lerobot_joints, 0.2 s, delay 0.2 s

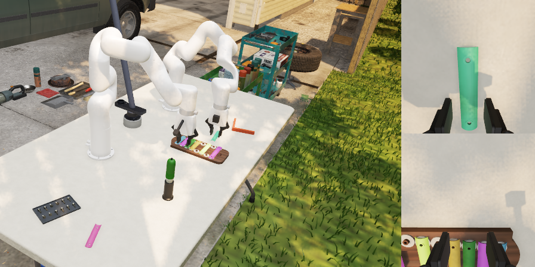R joints 22 0 15 143 0 37 125, 375 -90 86, 0 0 -100, -100 -4 0, 45. L joints 126 -39 -105 138 -57 47 160, 435 174 36, 0 0 -100, 99 12 0, 39. Camera 1058 -1475 1010, -35 80 -49, 88 46 12
{"right_j1.pos": 22.2, "right_j2.pos": 0.0, "right_j3.pos": 15.0, "right_j4.pos": 143.1, "right_j5.pos": 0.0, "right_j6.pos": 37.1, "right_j7.pos": 124.8, "right_grip.pos": 51, "left_j1.pos": 125.8, "left_j2.pos": -39.1, "left_j3.pos": -105.1, "left_j4.pos": 137.9, "left_j5.pos": -57.1, "left_j6.pos": 46.6, "left_j7.pos": 160.1, "left_grip.pos": 44}

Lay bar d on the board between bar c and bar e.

{"right_j1.pos": 22.3, "right_j2.pos": 0.0, "right_j3.pos": 15.0, "right_j4.pos": 143.1, "right_j5.pos": 0.0, "right_j6.pos": 37.1, "right_j7.pos": 124.9, "right_grip.pos": 51, "left_j1.pos": 123.9, "left_j2.pos": -38.4, "left_j3.pos": -102.3, "left_j4.pos": 137.7, "left_j5.pos": -54.9, "left_j6.pos": 48.0, "left_j7.pos": 158.9, "left_grip.pos": 45}
